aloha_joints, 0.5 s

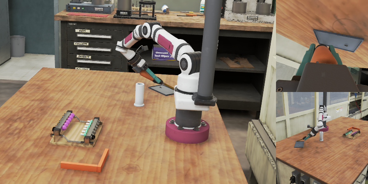R joints 57 70 52 -73 99 -103, 128 -486 69, -71 -13 -69, 42 -87 -26, 32. Camera 150 1472 652, 3 -95 -31, -100 -5 5
[0.987, 1.228, 0.912, -1.268, 1.725, -1.798, 0.40]

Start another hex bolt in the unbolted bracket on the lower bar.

[1.000, 1.205, 0.879, -1.233, 1.721, -1.800, 0.00]
